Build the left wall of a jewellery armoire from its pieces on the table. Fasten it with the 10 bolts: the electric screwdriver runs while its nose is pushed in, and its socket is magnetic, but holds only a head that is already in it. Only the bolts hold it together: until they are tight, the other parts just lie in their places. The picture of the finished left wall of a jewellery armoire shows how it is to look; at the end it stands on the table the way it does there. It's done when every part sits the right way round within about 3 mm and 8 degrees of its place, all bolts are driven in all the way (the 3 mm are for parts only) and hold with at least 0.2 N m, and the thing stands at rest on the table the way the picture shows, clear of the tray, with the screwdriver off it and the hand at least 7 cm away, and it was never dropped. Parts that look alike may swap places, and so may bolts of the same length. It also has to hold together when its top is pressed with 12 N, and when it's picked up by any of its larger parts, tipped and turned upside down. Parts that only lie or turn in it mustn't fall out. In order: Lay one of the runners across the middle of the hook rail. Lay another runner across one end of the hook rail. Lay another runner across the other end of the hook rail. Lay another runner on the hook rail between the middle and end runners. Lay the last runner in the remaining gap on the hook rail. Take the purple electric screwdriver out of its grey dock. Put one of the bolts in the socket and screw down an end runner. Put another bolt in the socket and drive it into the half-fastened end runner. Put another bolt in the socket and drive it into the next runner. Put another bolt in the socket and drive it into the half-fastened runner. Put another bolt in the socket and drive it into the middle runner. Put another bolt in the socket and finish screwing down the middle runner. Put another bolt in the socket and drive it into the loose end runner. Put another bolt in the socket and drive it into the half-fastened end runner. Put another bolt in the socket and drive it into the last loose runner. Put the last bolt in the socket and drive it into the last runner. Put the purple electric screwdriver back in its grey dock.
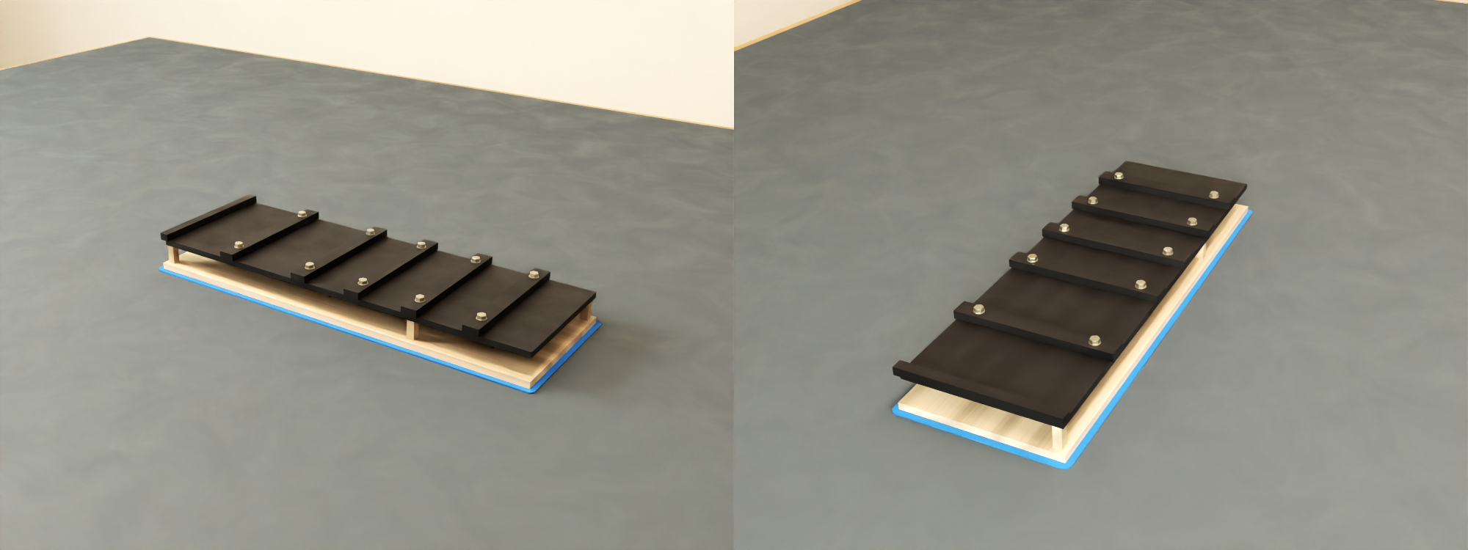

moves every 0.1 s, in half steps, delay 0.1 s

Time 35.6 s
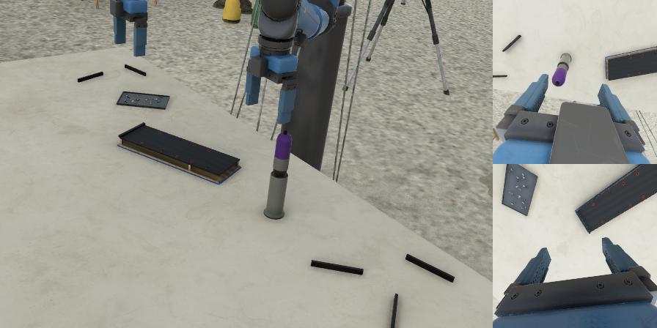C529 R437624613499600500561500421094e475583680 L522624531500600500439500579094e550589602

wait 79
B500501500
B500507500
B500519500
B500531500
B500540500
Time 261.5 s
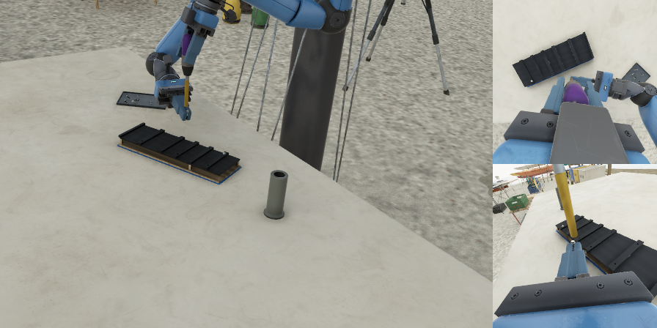C529 R475666610544529415411500453002e485593704 L472626609469594484454500589038e565595634

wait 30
L503502502
L506508505
L506510505
L503508502
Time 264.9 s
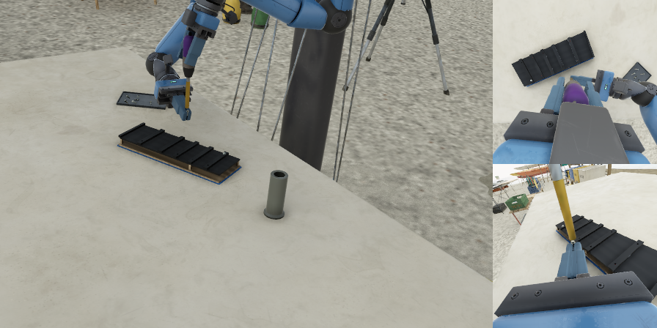C529 R475666610544529415411500453002e485593704 L473628610469594484454500589038e566595634

L503506500
L503504500
L502502501
L502500501
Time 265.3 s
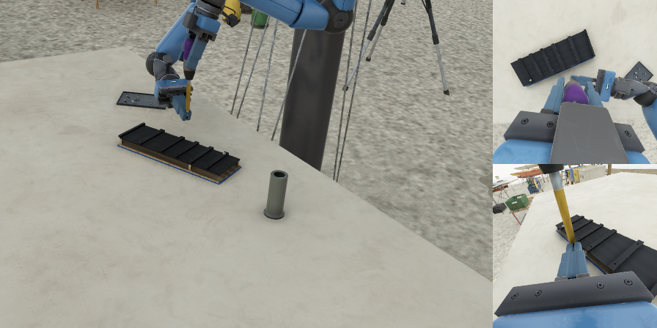C529 R475666610544529415411500453002e485593704 L473629610469594484454500589038e567595634

L503500500
hold
L501500498
L498500499
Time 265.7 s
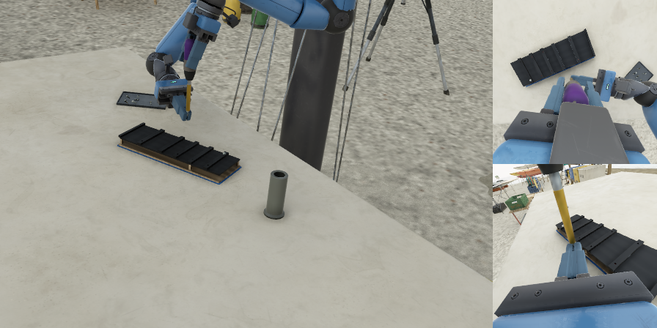C529 R476666610544529415411500453002e485593704 L474630610469594484454500589038e568595635

hold
L497498500
hold
L500498500
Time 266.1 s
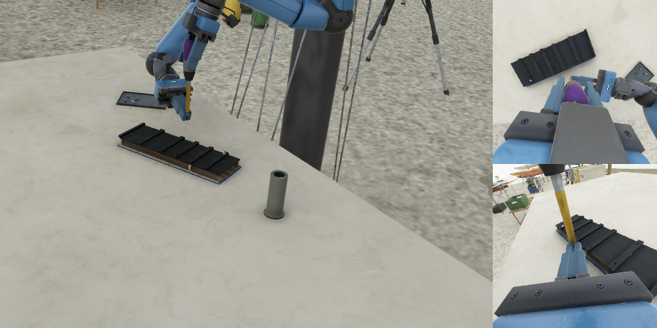C529 R475666610544529415411500453002e485593704 L473630609470594484454501589038e567595634

L503500500
hold
L502498501
hold
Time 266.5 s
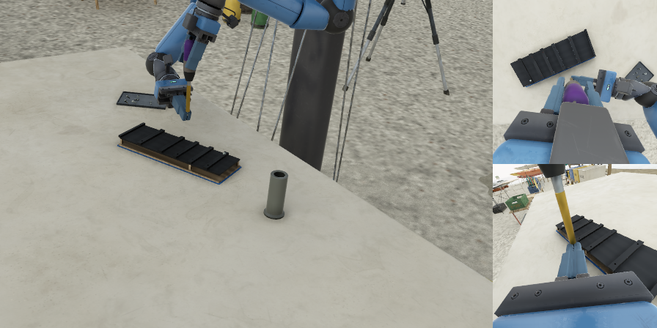C529 R475666610545529415412500453001e485593704 L473630609469594484454500589038e567595635

hold
hold
hold
hold
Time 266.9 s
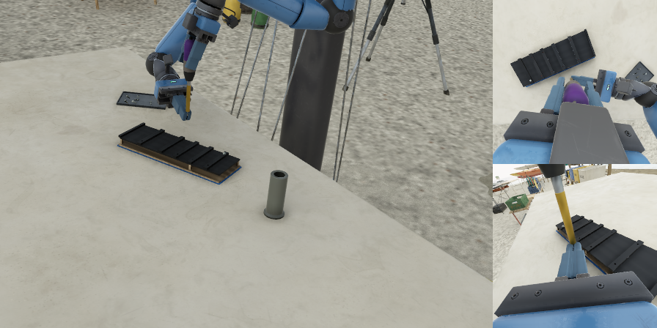C529 R475666610545529415412500453001e485593704 L473630609469594484454500589038e567595634

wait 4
L500498503500506500500
L500500503500520500500
L500500503500532500500
L500500503500536500500
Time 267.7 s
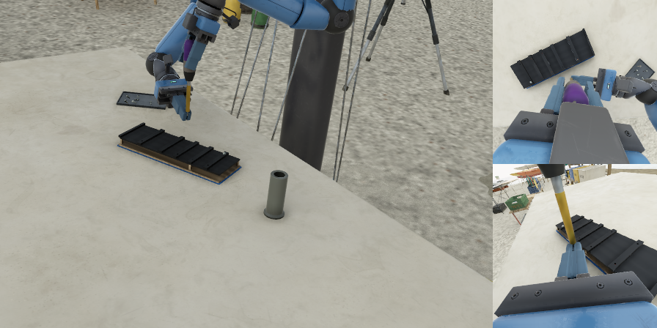C529 R475666610544529415411500454002e485593704 L473630610468594486460501592038e568595635

L500500503500528500500
L502500501500504500500
L502498501500488500500
hold
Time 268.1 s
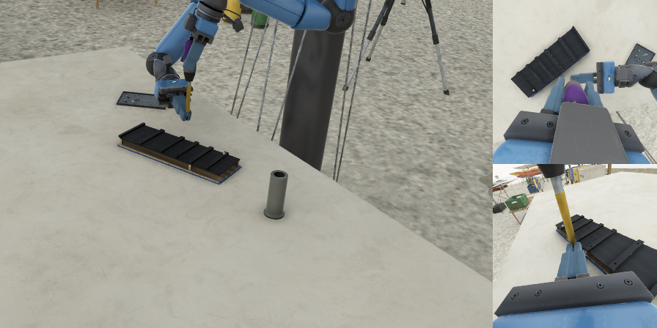C529 R476666610544529415411500453002e485593704 L473630610466594491476500597038e568595635

hold
L500500500
R500498500
hold
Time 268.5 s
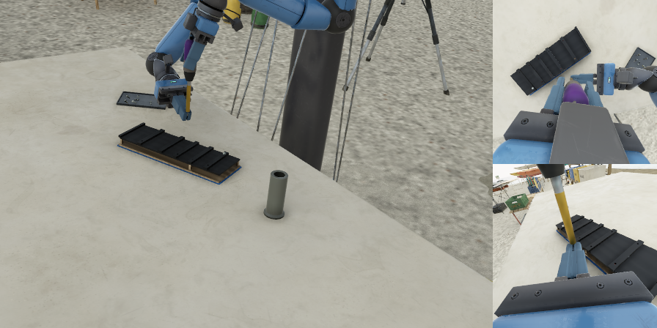C529 R475666610545529415412500453002e485593704 L473630610467594490473501596038e568595635

hold
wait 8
R500498500500500500514
R500498500500500500510
hold
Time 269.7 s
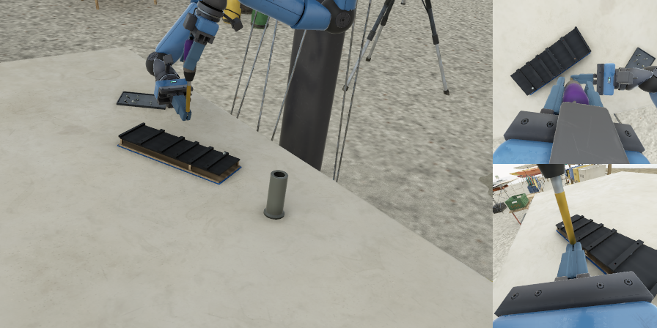C529 R475666610544529415412500453002e485593704 L473630610467594490473501596038e568595635

hold
R500500503
R492496517
R482490537503502500497
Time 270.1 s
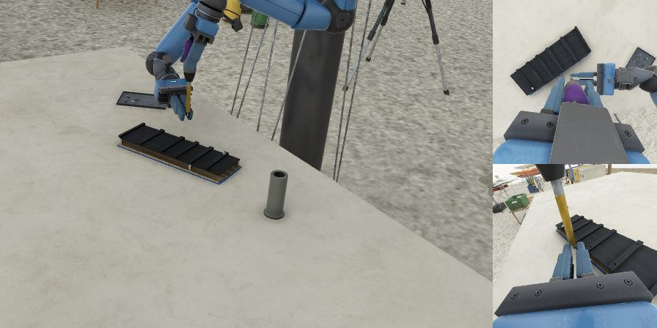C529 R475666610544529415412500453012e485593704 L473631610467594490473500596038e568595635

R469494560514506505500
R454506579529512515500
R445512587545516520500 L505498491
R440514585557522524500 L512502471500504500500
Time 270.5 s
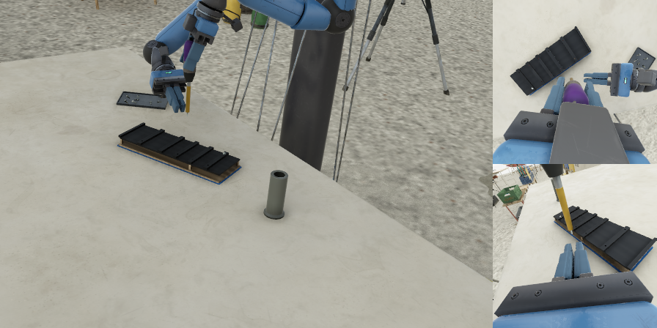C529 R468665622539541417409500458007e493595715 L473631610467594490473500596038e568595635

R437518585563526523500 L522506446500508500500
R437520591567526521500 L529508424500510500500
R438520596569526518500 L532508413498510499500
R440520597569526515500 L530508409498510499500
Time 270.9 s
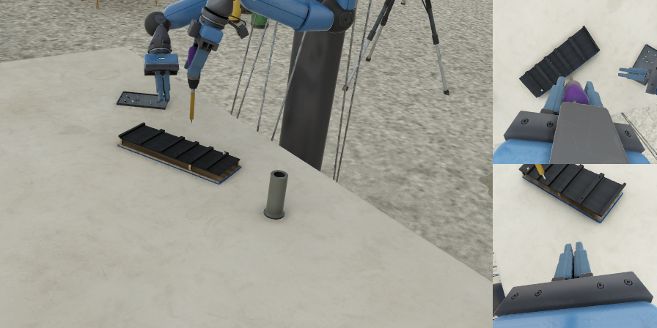C529 R455669642516578440403500474007e503595724 L478632599466594492478500597038e568595636

R441518599570524511500 L530508409498512499500
R440514600571524507500 L531508408497512500500
R441512599569524505500 L529510414500510500500
R447512595566524503500 L527512422500508500500
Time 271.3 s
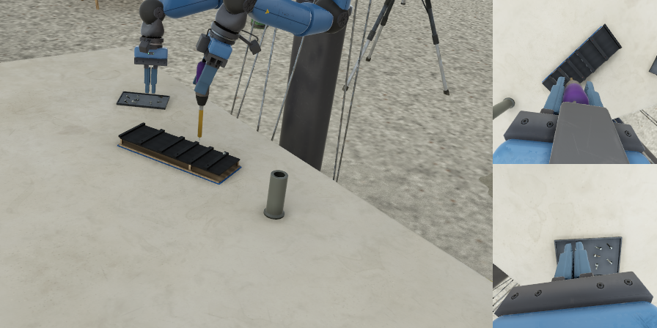C529 R442672663501599485400500493007e500595722 L484634579466594495486501599038e563595634

R462520569550518501500 L522512439
R482532537528508499500 L517510458498502499500
R495528516513502500500 L510506477
R501512506
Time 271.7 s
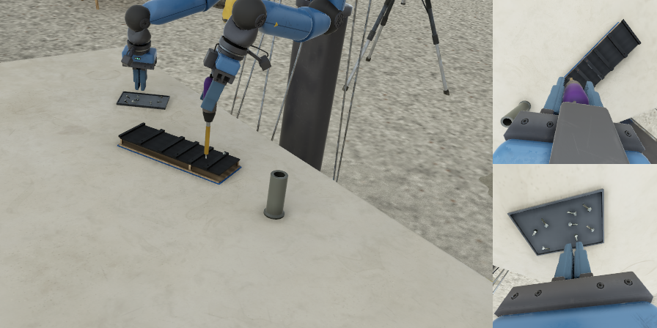C529 R434677678501598520400500506007e492595714 L489638565466594497491500600038e559595629

hold
hold
hold
hold
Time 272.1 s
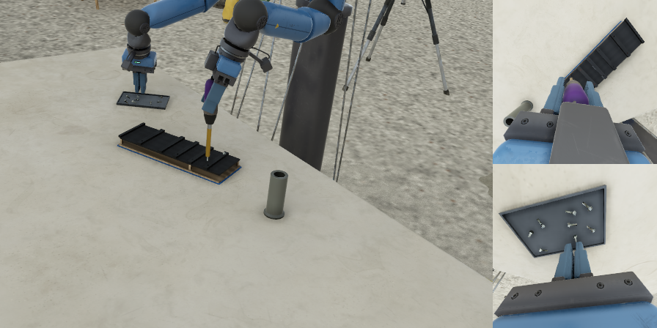C529 R434679679501598522400499507007e491595714 L490638564466594496491501600038e559595628

hold
hold
hold
hold
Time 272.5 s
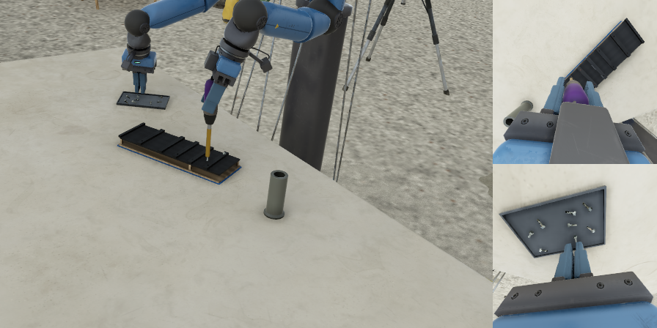C529 R434679678501598522400499507007e491595714 L490638564466594496491500600038e559595628

hold
hold
hold
hold
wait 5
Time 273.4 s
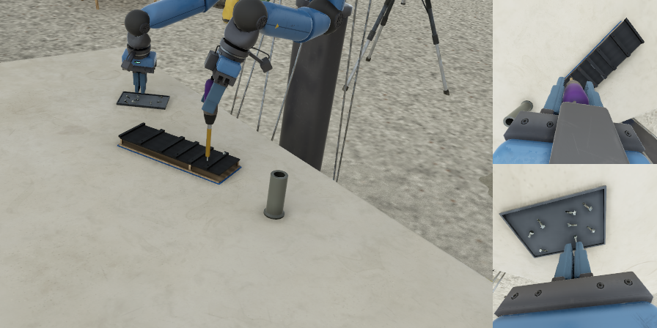C529 R434679678501598522400499507007e491595714 L490638564466594496491501600038e559595628

hold
hold
hold
hold
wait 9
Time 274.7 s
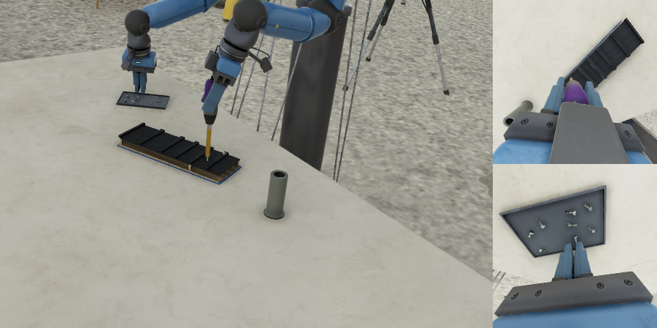C529 R434679678501598522400499507007e491595714 L490638564466594496491501600038e559595628

hold
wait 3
L503502500
L504506501
L504510501
